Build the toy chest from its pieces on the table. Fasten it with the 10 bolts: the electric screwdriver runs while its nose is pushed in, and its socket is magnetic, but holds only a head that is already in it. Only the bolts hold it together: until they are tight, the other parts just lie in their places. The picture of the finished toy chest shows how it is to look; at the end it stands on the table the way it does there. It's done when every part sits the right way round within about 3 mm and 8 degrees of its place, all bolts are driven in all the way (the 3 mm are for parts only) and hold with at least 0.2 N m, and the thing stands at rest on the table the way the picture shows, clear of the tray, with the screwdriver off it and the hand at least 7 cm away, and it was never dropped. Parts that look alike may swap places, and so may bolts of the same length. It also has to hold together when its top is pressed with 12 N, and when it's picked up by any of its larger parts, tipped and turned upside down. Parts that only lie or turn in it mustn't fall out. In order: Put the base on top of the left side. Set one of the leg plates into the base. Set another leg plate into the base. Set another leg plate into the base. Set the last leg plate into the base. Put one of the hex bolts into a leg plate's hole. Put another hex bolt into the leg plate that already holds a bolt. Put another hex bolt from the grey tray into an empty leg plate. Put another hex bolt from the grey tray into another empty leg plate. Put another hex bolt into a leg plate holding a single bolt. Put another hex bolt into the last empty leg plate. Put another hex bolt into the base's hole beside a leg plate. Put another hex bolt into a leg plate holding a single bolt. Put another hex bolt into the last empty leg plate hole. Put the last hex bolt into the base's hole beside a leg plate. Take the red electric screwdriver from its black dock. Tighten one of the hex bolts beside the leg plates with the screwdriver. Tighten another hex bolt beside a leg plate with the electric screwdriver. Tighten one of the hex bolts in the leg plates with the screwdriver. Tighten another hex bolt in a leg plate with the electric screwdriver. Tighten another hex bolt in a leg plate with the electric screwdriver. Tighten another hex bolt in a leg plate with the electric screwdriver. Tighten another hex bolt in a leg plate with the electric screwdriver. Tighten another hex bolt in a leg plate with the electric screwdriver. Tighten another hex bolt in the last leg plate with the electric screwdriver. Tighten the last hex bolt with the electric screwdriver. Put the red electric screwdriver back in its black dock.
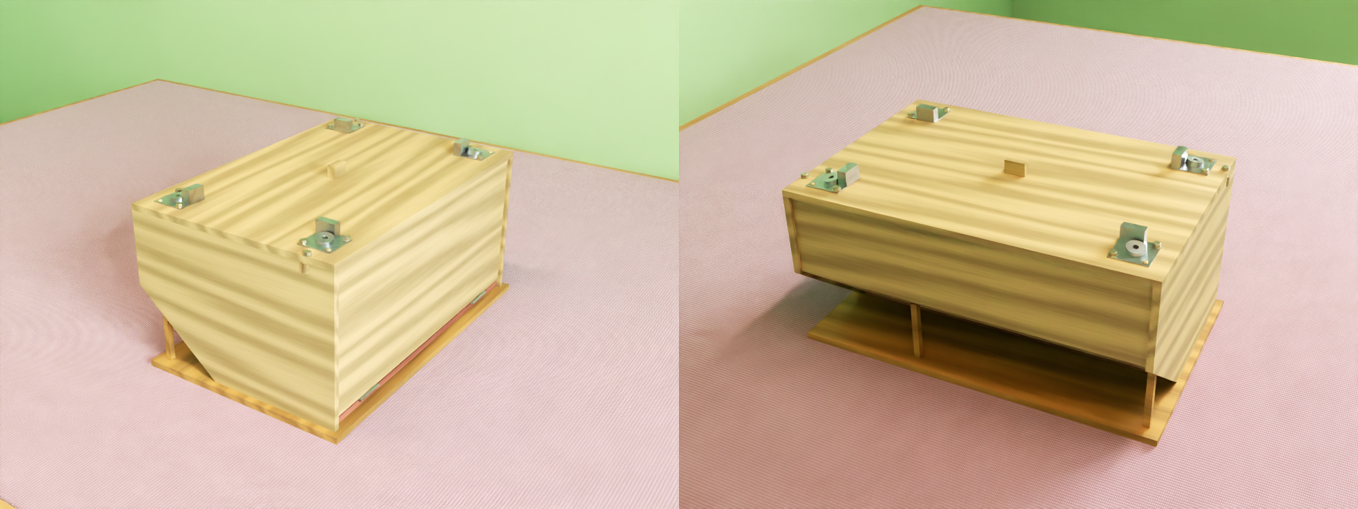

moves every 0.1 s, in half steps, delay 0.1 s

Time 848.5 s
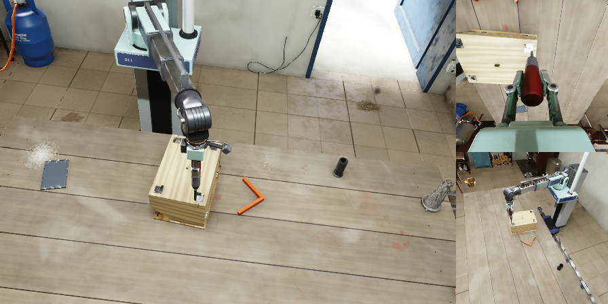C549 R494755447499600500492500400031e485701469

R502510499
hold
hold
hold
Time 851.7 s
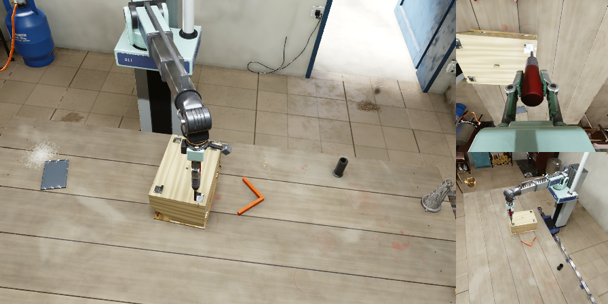C549 R494756447499600500492500400031e485702469

hold
hold
hold
hold
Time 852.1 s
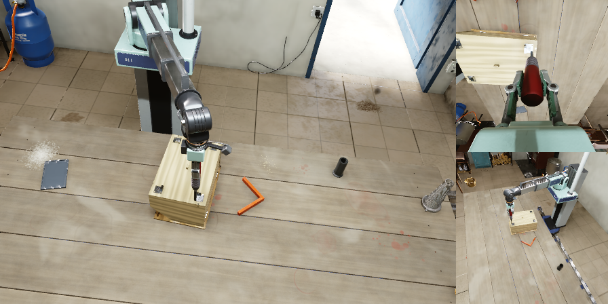C549 R494756447499600500492500400031e485702469

hold
hold
hold
hold
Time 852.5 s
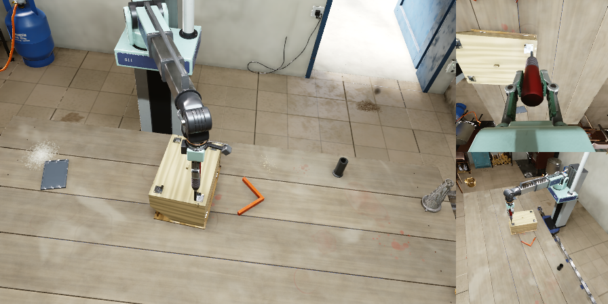C549 R494756447499600500492500400031e485702469

hold
hold
hold
hold
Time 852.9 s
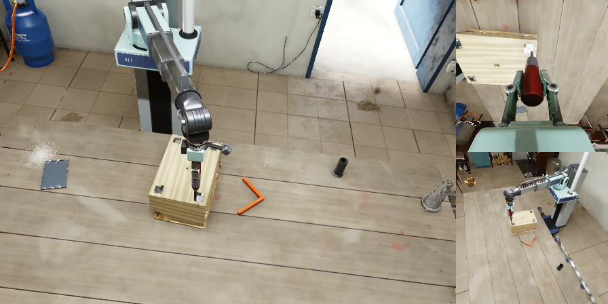C549 R494756447499600500492500400031e485702469

hold
hold
hold
hold
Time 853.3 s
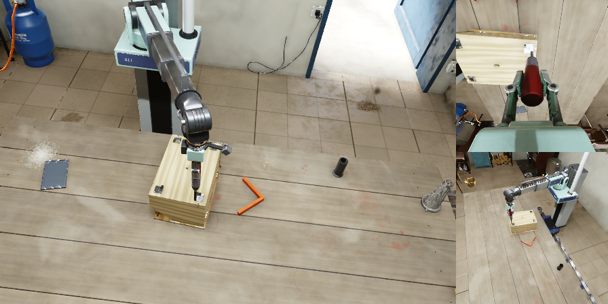C549 R494756447499600500492500400031e485702469

hold
hold
hold
hold
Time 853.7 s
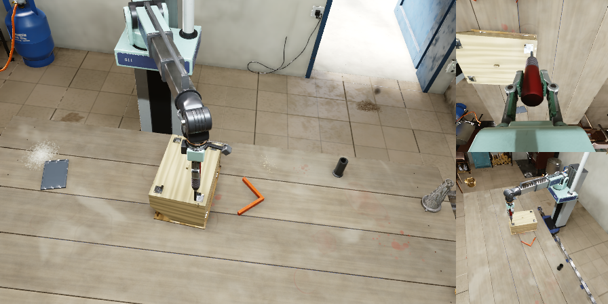C549 R494756447499600500492500400031e485702469

hold
hold
hold
hold
